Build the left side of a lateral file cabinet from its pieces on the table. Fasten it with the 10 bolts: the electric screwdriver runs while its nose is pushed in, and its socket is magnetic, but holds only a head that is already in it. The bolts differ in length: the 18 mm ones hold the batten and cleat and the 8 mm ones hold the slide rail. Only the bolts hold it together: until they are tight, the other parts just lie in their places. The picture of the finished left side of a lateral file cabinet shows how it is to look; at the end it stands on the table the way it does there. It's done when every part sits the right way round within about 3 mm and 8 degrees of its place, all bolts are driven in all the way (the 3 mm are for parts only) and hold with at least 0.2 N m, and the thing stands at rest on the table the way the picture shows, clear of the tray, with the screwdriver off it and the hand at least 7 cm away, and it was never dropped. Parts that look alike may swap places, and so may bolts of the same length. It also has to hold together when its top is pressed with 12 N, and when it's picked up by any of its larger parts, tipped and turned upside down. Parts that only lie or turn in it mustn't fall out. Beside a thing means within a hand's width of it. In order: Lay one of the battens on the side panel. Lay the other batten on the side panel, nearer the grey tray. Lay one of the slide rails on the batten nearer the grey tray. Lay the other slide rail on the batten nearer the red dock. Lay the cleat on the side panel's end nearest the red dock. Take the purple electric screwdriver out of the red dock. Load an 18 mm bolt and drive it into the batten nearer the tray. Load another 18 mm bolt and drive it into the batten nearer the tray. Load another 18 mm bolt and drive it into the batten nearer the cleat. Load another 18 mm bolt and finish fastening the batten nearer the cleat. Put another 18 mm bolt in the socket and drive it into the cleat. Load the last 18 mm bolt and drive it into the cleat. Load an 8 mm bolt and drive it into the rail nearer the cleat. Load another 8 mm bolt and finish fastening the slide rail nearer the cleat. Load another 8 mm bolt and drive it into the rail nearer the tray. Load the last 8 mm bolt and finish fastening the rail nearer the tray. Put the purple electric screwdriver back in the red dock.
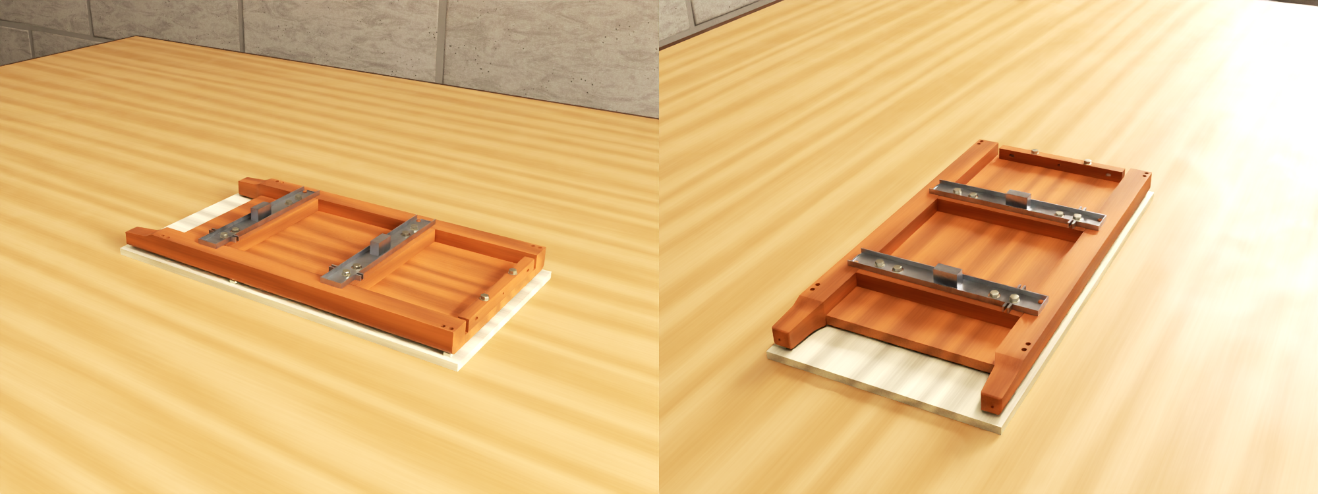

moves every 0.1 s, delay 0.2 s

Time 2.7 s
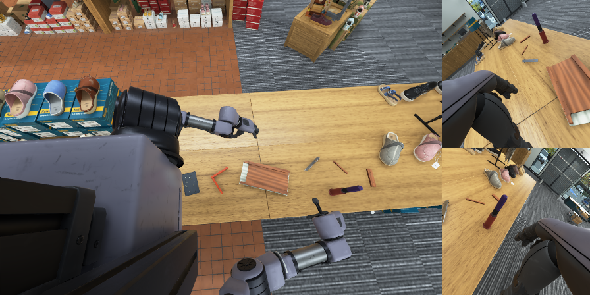C569 R616701244500600500600500508096t515488623i526605624m505606625r484606622l460602603e521636204 L534704346500600500400500492096t515512623i526395624m505394625r484394622l460398603e433630337 E586569

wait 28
E491500
E470500
E441500
E409500
E381500
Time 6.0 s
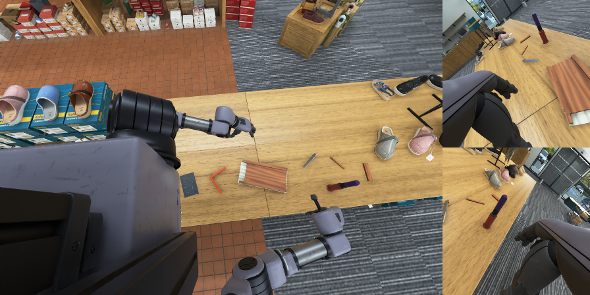C569 R616701248500600500599500511096t515488623i526605624m505606625r484606622l460602603e522636204 L529704347500600500401500489096t515512623i526395624m505394625r484394622l460398603e429630334 E582569

E359500
E346500
E342500
E346500
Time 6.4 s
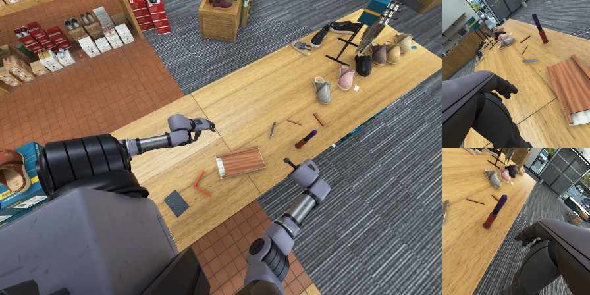C569 R594699294500600500585500553096t515488623i526605624m505606625r484606622l460602603e529633214 L473702345500600500415500447096t515512623i526395624m505394625r484394622l460398603e388627290 E553569

E359500
E380500
E409500
E443500
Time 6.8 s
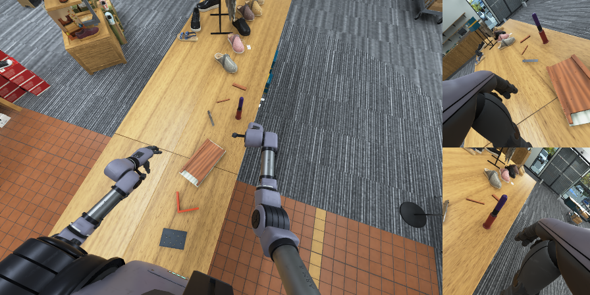C568 R539702348500600500533500594096t515488623i526605624m505606625r484606622l460602603e537637244 L412705313500600500467500406096t515512623i526395624m505394625r484394622l460398603e380631217 E515569

hold
hold
hold
hold
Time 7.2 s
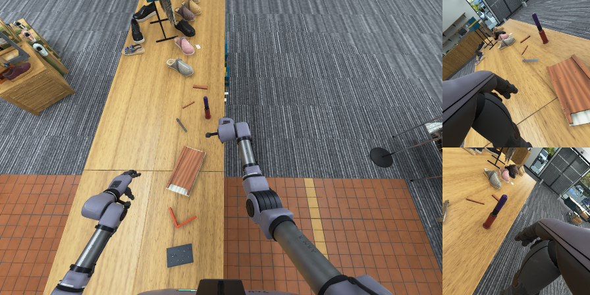C569 R499702349500600500501500600096t515488623i526605624m505606625r484606622l460602603e531636250 L390705275500600500499500400096t515512623i526395624m505394625r484394622l460398603e390631174 E500569

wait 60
R503501501501501500500
R509502504504504500500
R517503507507507500500
R523503509510509501500
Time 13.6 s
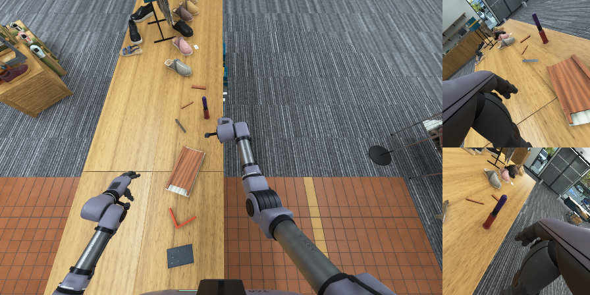C569 R498702349500600500501500600096t515488623i526605624m505606625r484606622l460602603e530636250 L390705274500600500500500400096t515512623i526395624m505394625r484394622l460398603e391631173 E500569

R529502510513511502500
R535501511517512503500
R539499510520511503500
R541496508522510504500
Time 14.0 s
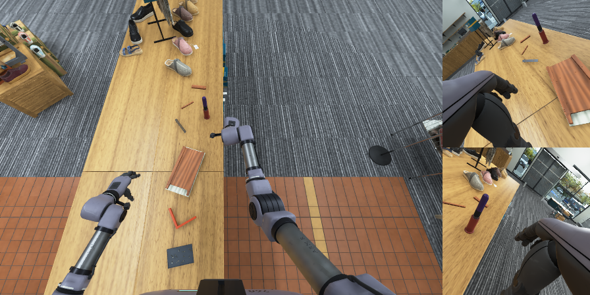C569 R508703353499599515514486598096t515488623i526605624m505606625r484606622l460602603e534640247 L390705274500600500500500400096t515512623i526395624m505394625r484394622l460398603e391630173 E500569

R543492506525507505500
R542484503527501504500
R539474500529494500500
R533467497529486494500
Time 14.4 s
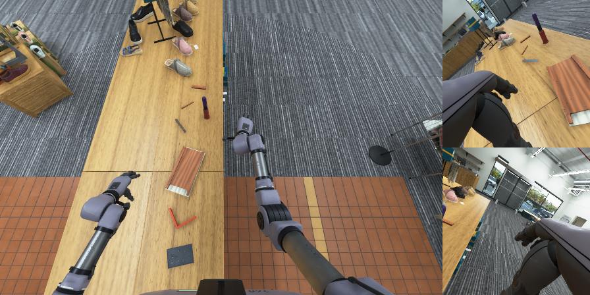C569 R525701358498589546529457585096t515488623i526605624m505606625r484606622l460602603e541645239 L390705274500600500500500400096t515512623i526395624m505394625r484394622l460398603e391630173 E500569

R523465492526478489500
R514468483521472486500
R507477472515469485500
R501489462508467484500
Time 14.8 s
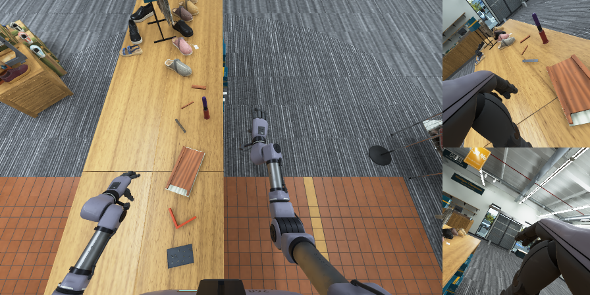C569 R539687358490564576510424565096t515488623i526605624m505606625r484606622l460602603e553650229 L390705274500600500500500400096t515512623i526395624m505394625r484394622l460398603e391630173 E500569

R501501454501465482500
R505512449495467481500
R511520444489469480500
R518524441484472479500
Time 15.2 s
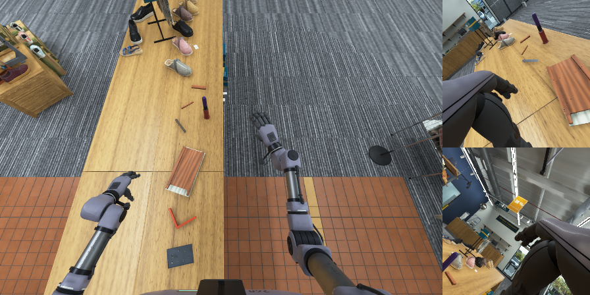C569 R540681343467559574464420547096t515488623i526605624m505606625r484606622l460602603e566651219 L390705274500600500500500400096t515512623i526395624m505394625r484394622l460398603e391630173 E500569

R525524444481477478500
R531523447480482478500
R535519449479486479500
R536514455481489481500
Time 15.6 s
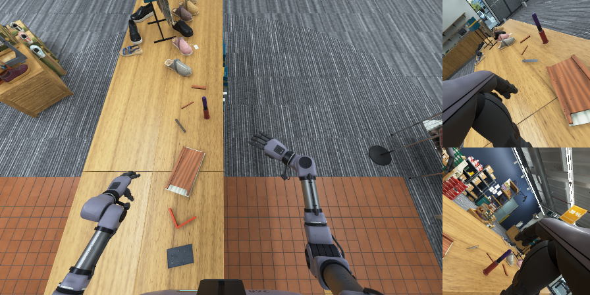C569 R547692317464583544424447538096t515488623i526605624m505606625r484606622l460602603e578650210 L390705274500600500500500400096t515512623i526395624m505394625r484394622l460398603e391630173 E500569

R534509463483492483500
R531506468485495484500
R525503476489497487500
R517501484492498491500
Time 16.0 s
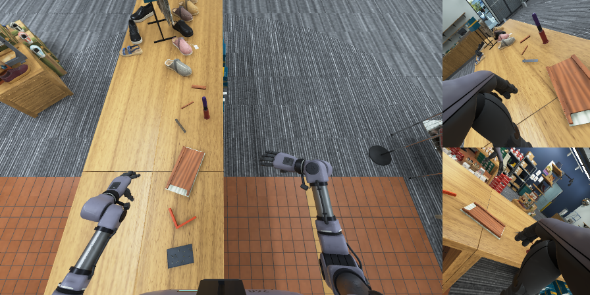C569 R562699296486598513408482534096t515488623i526605624m505606625r484606622l460602603e587647204 L390705274500600500500500400096t515512623i526395624m505394625r484394622l460398603e391630173 E500569

R510500491495499495500
hold
R500500500
hold
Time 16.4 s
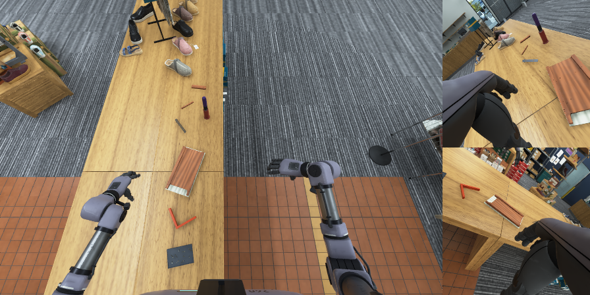C569 R571700288500600500405499533096t515488623i526605624m505606625r484606622l460602603e590646202 L390705274500600500500500400096t515512623i526395624m505394625r484394622l460398603e391630173 E500569

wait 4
B501499501
B503496504
B506492508
B509488513
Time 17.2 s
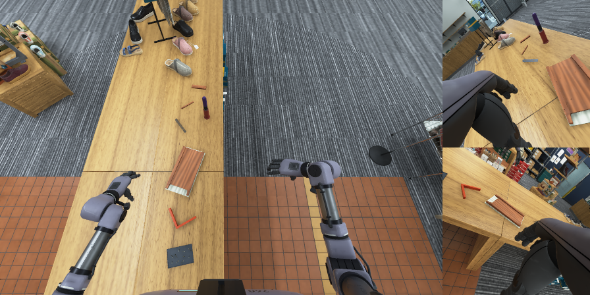C569 R571700288500600500405500532096t515488623i526605624m505606625r484606622l460602603e590646202 L390705274500600500500500400096t515512623i526395624m505394625r484394622l460398603e391630173 E500569

B512484516
B514481520
B517478523
B520474527
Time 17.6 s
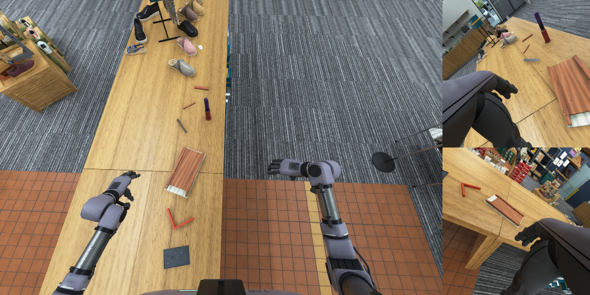C569 R576705291500600500405500532096t515488623i526605624m505606625r484606622l460602603e594650205 L395709277500600500500500400096t515512623i526395624m505394625r484394622l460398603e395635175 E500569

B522471531
B524468534
B527465537
B530462541
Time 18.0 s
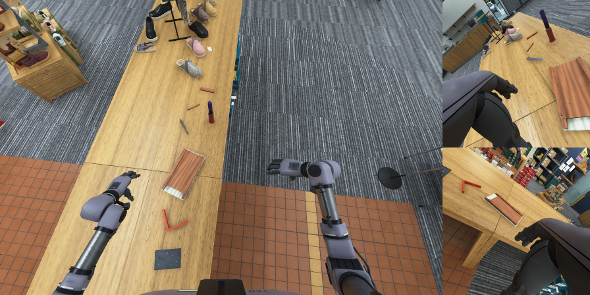C569 R573697289500600500405500532096t515488623i526605624m505606625r484606622l460602603e591643202 L392702274500600500501500400096t515512623i526395624m505394625r484394622l460398603e392628173 E500569

R501499501 B532459543
B535456547
B537454549
B539452552
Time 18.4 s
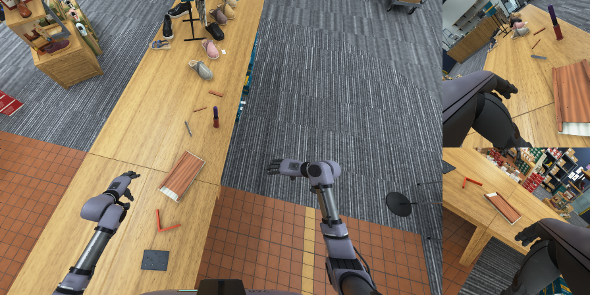C569 R576699293500600500405500530096t515488623i526605624m505606625r484606622l460602603e595645206 L395704275500600500503500400096t515512623i526395624m505394625r484394622l460398603e396630174 E500569

B540450554
B541449555
B543447557
B545445559
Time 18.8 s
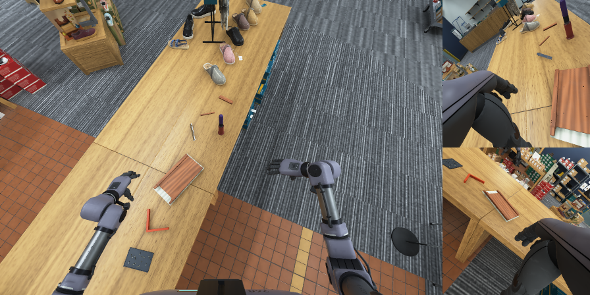C569 R574697292500600500405500531096t515488623i526605624m505606625r484606622l460602603e591643204 L393702276500600500502500400096t515512623i526395624m505394625r484394622l460398603e392628174 E500569

B545445559
B546443561
B547442563
B546443562
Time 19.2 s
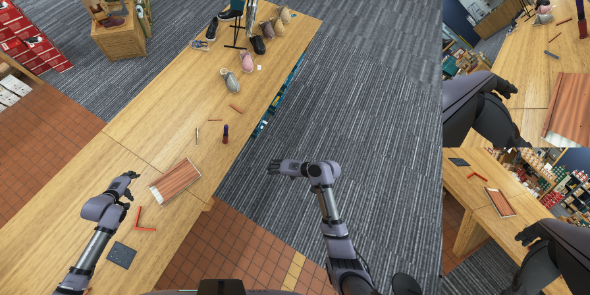C569 R573699293500600500405500531096t515488623i526605624m505606625r484606622l460602603e590644204 L392703275500600500502500400096t515512623i526395624m505394625r484394622l460398603e391629174 E500569

B548442564
B548442563
B547442562
B547442562
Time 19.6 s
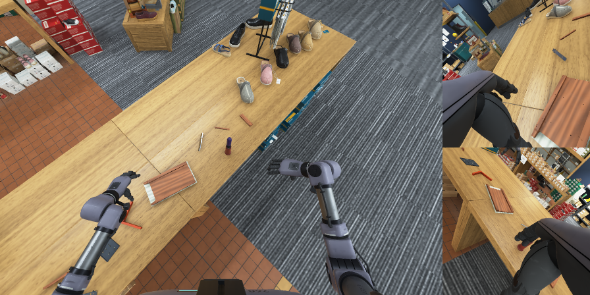C569 R575698294500600500405500531096t515488623i526605624m505606625r484606622l460602603e592644205 L394703277500600500502500400096t515512623i526395624m505394625r484394622l460398603e393629176 E500569

B546444560
B546443562
B544445559
B543446558
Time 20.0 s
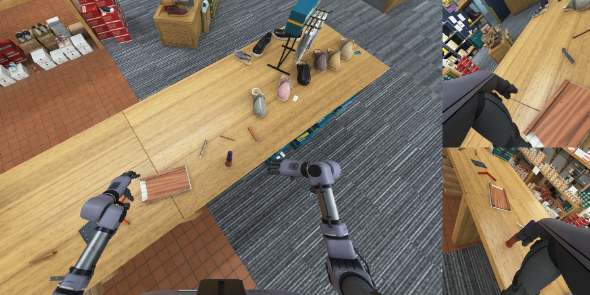C569 R575699298500600500405500530096t515488623i526605624m505606625r484606622l460602603e593645209 L394704280500600500503500400096t515512623i526395624m505394625r484394622l460398603e394630178 E500569

B543448557
B541450555
B540450553
B538452551
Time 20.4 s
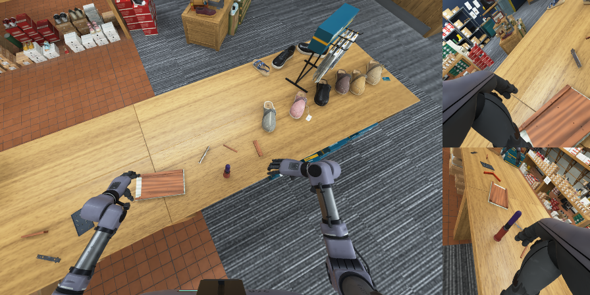C569 R578700292500600500405500530096t515488623i526605624m505606625r484606622l460602603e596646204 L397705275500600500502500400096t515512623i526395624m505394625r484394622l460398603e397630173 E500569

B535456547
B533459545
B531460542
B529462540
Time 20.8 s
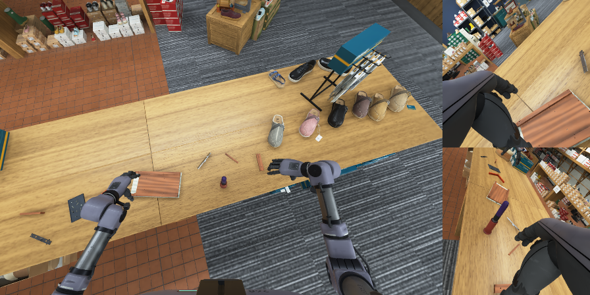C568 R575695294500600500405500531096t515488623i526605624m505606625r484606622l460602603e593641206 L394699277500600500502500400096t515512623i526395624m505394625r484394622l460398603e394625176 E500569

B527466536
B524469533
B522472530
B518476526
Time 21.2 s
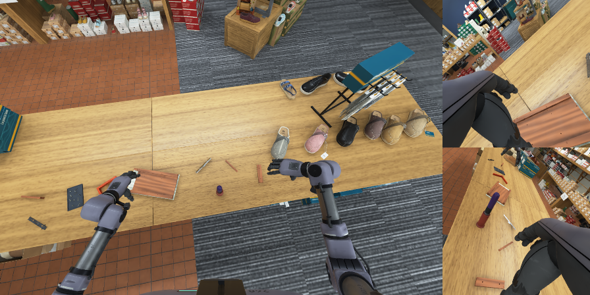C569 R574701294500600500405500532096t515488623i526605624m505606625r484606622l460602603e591646207 L392705278500600500501500400096t515512623i526395624m505394625r484394622l460398603e392631177 E500569

B516479522
B513482518
B511486515
B508490511
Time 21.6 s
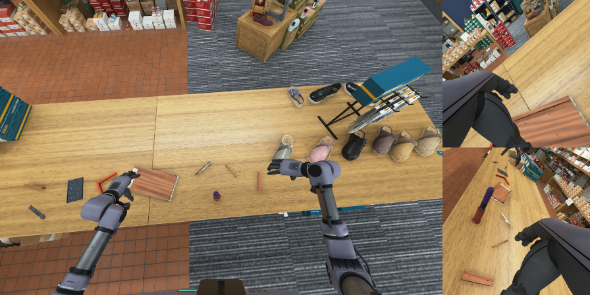C568 R573698290500600500405500532096t515488623i526605624m505606625r484606622l460602603e591644204 L391703275500600500501500400096t515512623i526395624m505394625r484394622l460398603e392629173 E500569

B505493507
hold
hold
hold
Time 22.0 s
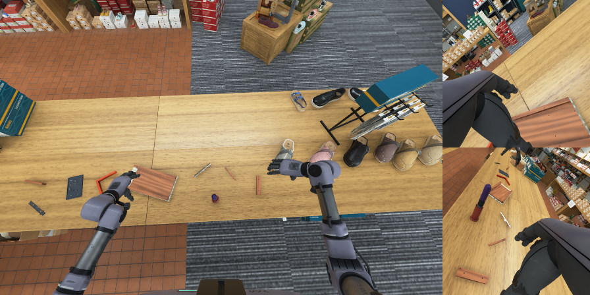C569 R574698291500600500405500532096t515488623i526605624m505606625r484606622l460602603e593644206 L393703276500600500501500400096t515512623i526395624m505394625r484394622l460398603e394629175 E500569

hold
hold
hold
hold
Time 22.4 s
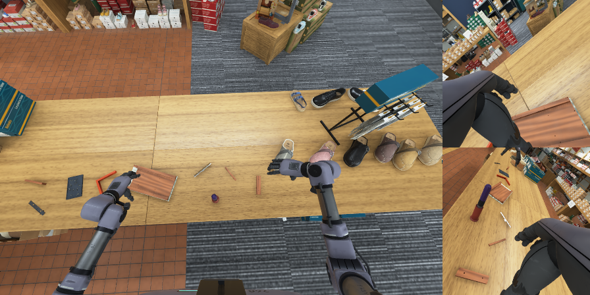C569 R574698291500600500405500532096t515488623i526605624m505606625r484606622l460602603e593644206 L392703276500600500501500400096t515512623i526395624m505394625r484394622l460398603e394629175 E500569

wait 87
R500503500 L500503500
R500509500e500509500 L500509500e500509500
R500514500e501516500 L500514500e498515500
R500518500e501520500 L500518500e498518500
R500521500e501522500 L500521500e499522500
R500526500e500527500 L500527500e500527500
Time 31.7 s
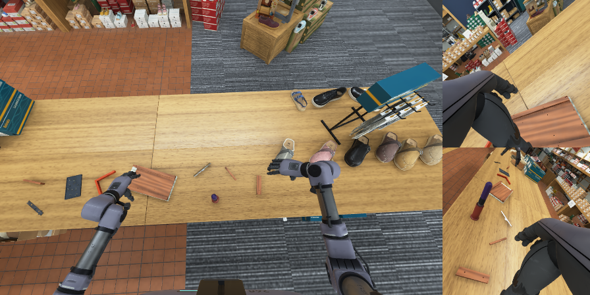C569 R576700286500600500405500532096t515488623i526605624m505606625r484606622l460602603e594646202 L394705273500600500500500400096t515512623i526395624m505394625r484394622l460398603e396630171 E500569

R500529500e501531500 L500529500e499530500
R500533500e502536500 L500533500e497534499
R500535500e503540499 L500534500e495537499
R500536500e505546499 L500536500e492541498
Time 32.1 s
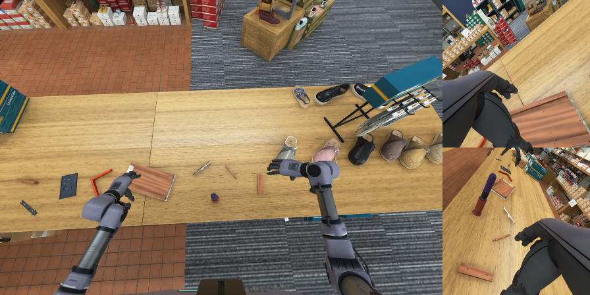C569 R570701288499600500406499533096t515488623i526605624m505606625r484606622l460602603e587645203 L388705274500600500500500400096t515512623i526395624m505394625r484394622l460398603e390631173 E500569

R500537500e508551498 L501537500e489544497
R500537500e510556497 L501537500e485547495
R500535500e513560496 L501536501e481549494
R500533500e515562496 L500534501e477549492
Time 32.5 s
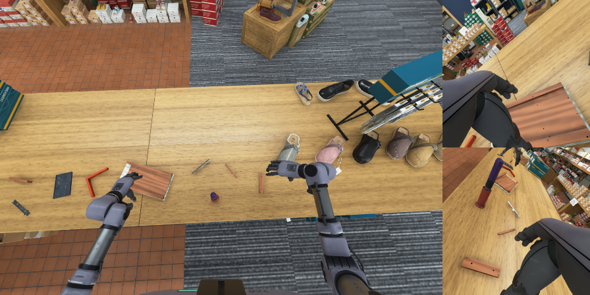C569 R574710291499600500406499533096t515488623i526605624m505606625r484606622l460602603e589649207 L392714278501600500499500400096t515512623i526395624m505394625r484394622l460398603e398637178 E500569

R500531501e517565495 L501532501e475550491
R499528501e519565494 L501529500e472549489
R499524501e520564494 L501525500e470546488
R500520501e521561493 L501520500e469542488
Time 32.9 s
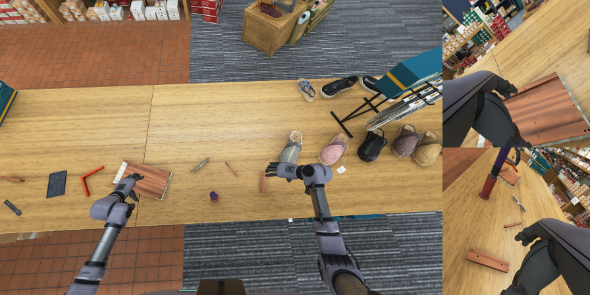C569 R573712291499600501406499534096t515488623i526605624m505606625r484606622l460602603e586648207 L391717279501600500498500400096t515512623i526395624m505394625r484394622l460398603e399637181 E500569

R500515500e521555493 L501515501e469538488
R500509501e520549494 L501510501e471532489
R500504501e518540495 Le473524490
Re516531496 Le477517492
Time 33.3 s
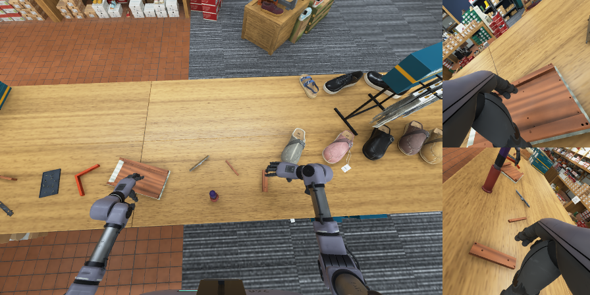C570 R576712292499600501405499532096t515488623i526605624m505606625r484606622l460602603e590649208 L394717277501600500500500400096t515512623i526395624m505394625r484394622l460398603e403638178 E500569

Re512522497 Le483512495
Re507514499
R500500500
hold
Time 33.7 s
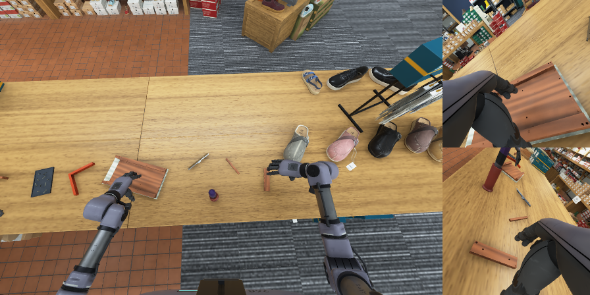C569 R580701292500600500406500534096t515488623i526605624m505606625r484606622l460602603e596645207 L398705280500600500499500400096t515512623i526395624m505394625r484394622l460398603e399631179 E500569

hold
hold
hold
hold
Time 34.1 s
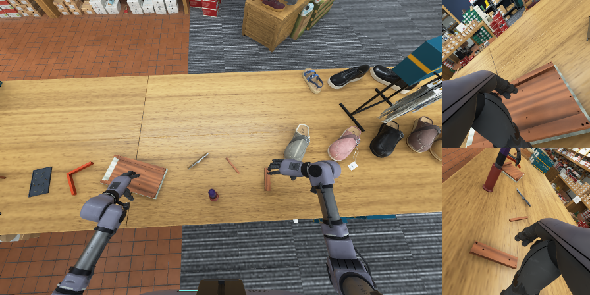C569 R572695290500600500406500533096t515488623i526605624m505606625r484606622l460602603e590641205 L390700277500600500500500400096t515512623i526395624m505394625r484394622l460398603e391626175 E500569

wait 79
Rm500497500
Rm500480498r501487501l501497502
Rm500453483r503461494l505476506
Ri500499500m500444459r505439468l511445493
Rm500461454r504449451l512440464
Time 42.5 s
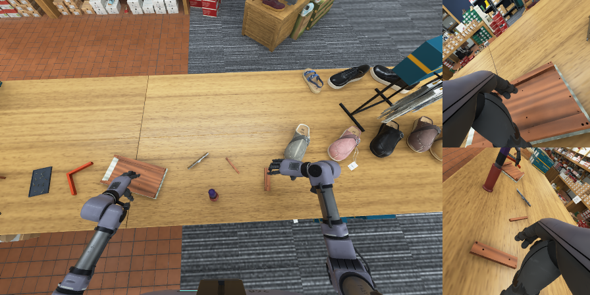C569 R572696290500600500406500533096t515488623i526605624m505593624r485598623l461600604e590641205 L390700277500600500500500400096t515512623i526395624m505394625r484394622l460398603e391626176 E500569

Rm500484467r501475453l507463452
Rl502489467
Rl500500488
Rm500500499r500500497l500501496
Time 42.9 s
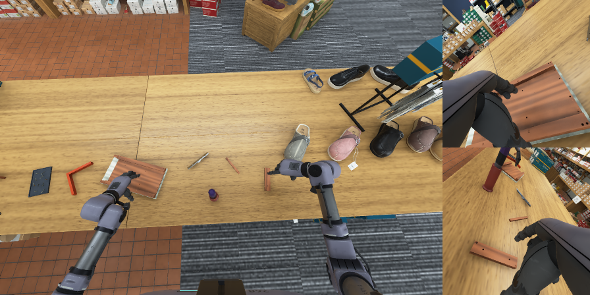C569 R572695290500600500406500533071t515488623i526604624m505544576r489540572l473536567e590641205 L390700277500600500500500400096t515512623i526395624m505394625r484394622l460398603e391626176 E500569

Rl500501497
hold
R498500501t500502500i499494501
R493500506500499500500t500505501i499490501
R488499511500498500500t500508501i499488501
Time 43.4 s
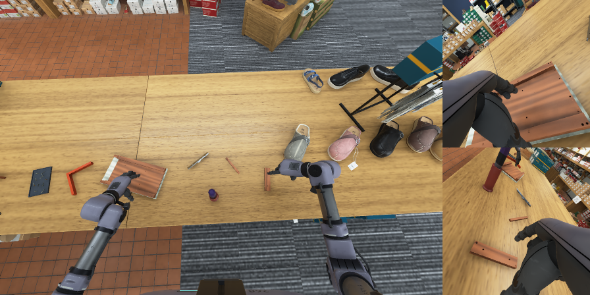C569 R572696290500600500406500533071t515488623i526604624m505543575r489540566l473537560e590641205 L390700277500600500500500400096t515512623i526395624m505394625r484394622l460398603e391626176 E500569

R484499515500497500500t500510501i499489500
R483500516500497500500t500511500i499490500
R485500513t500511500i499490500
R490500508500499500500t500511500i499489500
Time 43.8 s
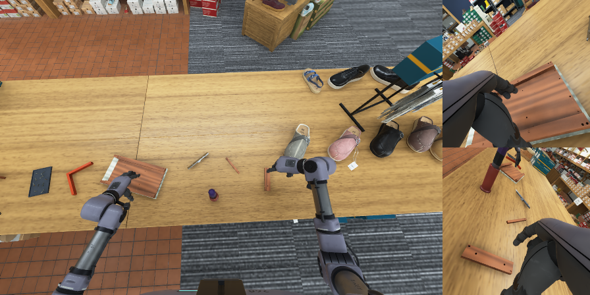C569 R568695294500600500405499530056t515496624i525591626m505543574r489540566l473537560e584644210 L390700277500600500500500400096t515512623i526395624m505394625r484394622l460398603e391626175 E500569

R495500505500499500500t500511500i499490500
Rt500511500i500495500
Rt499500500
R500500500t500507500i499491499m500500498r500500499l500501498
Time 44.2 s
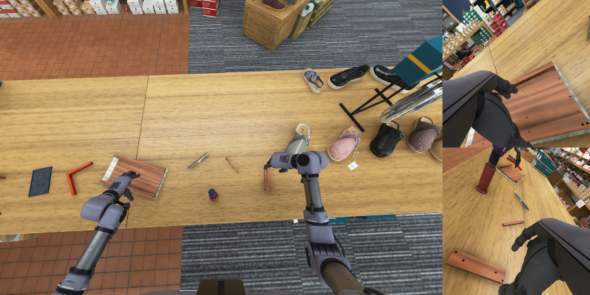C569 R563695298499600500404499528036t515510624i523578626m505543574r489540566l473537560e578646215 L390700277500600500500500400096t515512623i526395624m505394625r484394622l460398603e391626175 E500569

Rt501517497i498480495m500500497r500500497l500500497
Rt502531493i497470490m500500497
Rt500499500i501507501m500500502r500500501l500500501
hold
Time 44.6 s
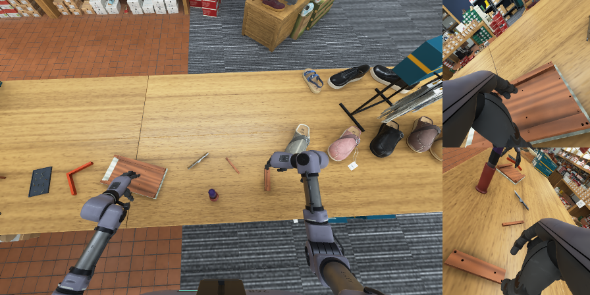C569 R563695299499600500404499528021t515520624i522567624m505543573r489540565l473538558e578646215 L390700277500600500500500400096t515512623i526395624m505394625r484394622l460398603e391626176 E500569

Rm500500502
hold
hold
hold
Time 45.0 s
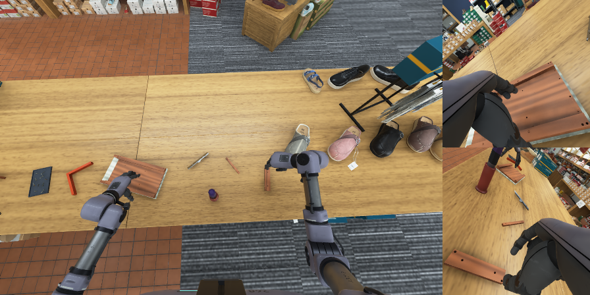C569 R563695299499600500404499528023t515520624i523572625m505543574r489540566l473538559e578646215 L390700277500600500500500400096t515512623i526395624m505394625r484394622l460398603e391626176 E500569

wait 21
R499502499
R498512497
R497524495
R497534495500500499500
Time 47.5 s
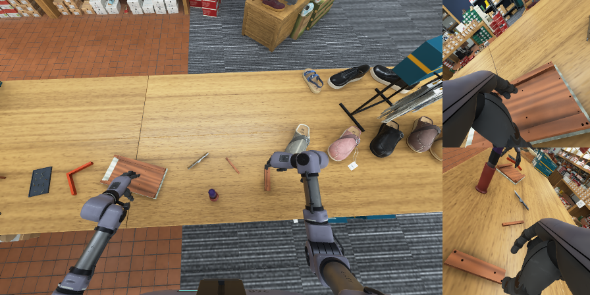C569 R563696299499600500404499528025t515518624i523574625m505543574r489540566l473538559e578646215 L390700277500600500500500400096t515512623i526395624m505394625r484394622l460398603e391626176 E500569

R498537497
R499529498
R500519499
R500510499
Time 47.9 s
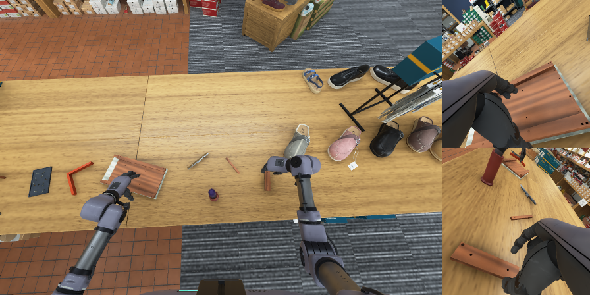C569 R564713297500600500404500528025t515518624i523574625m505543574r489540566l473538559e577651216 L393704276500600500500500400096t515512623i526395624m505394625r484394622l460398603e395630175 E500569

R499505499
hold
R500500500
hold
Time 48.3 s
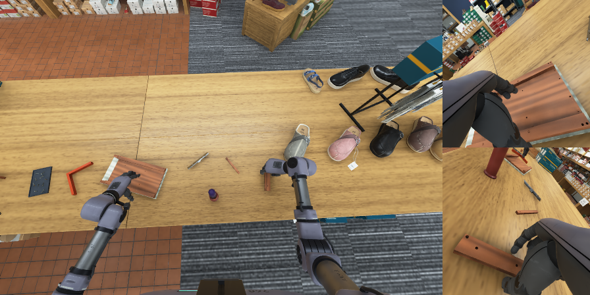C569 R561714296500600500404500528025t515518624i523574625m505543574r489540566l473538559e572647216 L390700277500600500500500400096t515512623i526395624m505394625r484394622l460398603e391626176 E500569

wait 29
Rt500501500
Rt500505500i500496500
hold
Rt500504500
Rt500503500i500496500
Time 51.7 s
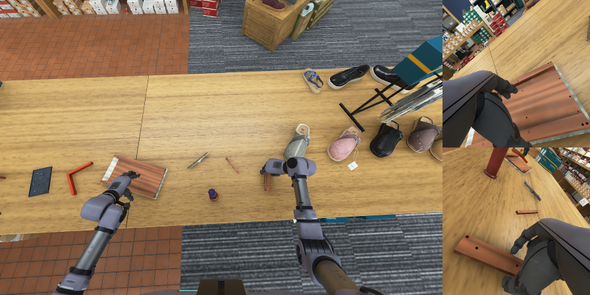C569 R561714296500600500404500528022t515521624i523572625m505543574r489540566l473538559e572647216 L390700277500600500500500400096t515512623i526395624m505394625r484394622l460398603e391626176 E500569

Rt500503500
Rt500503500i500496500
Rt500503500i500496500
Rt500503500
